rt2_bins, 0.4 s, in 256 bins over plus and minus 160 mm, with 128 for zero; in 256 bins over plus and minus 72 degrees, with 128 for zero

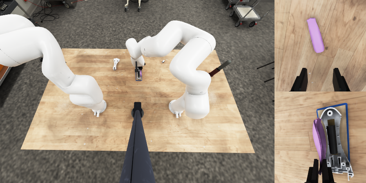R 411 -22 72, -3 -27 -96, 11 95 -28, 6. L 408 664 118, 4 1 -100, 95 30 4, 44. Camera -104 1 782, 36 1 -93, 1 -100 0

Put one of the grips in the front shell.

0 128 128 128 128 128 128 254 118 151 89 126 131 151 129
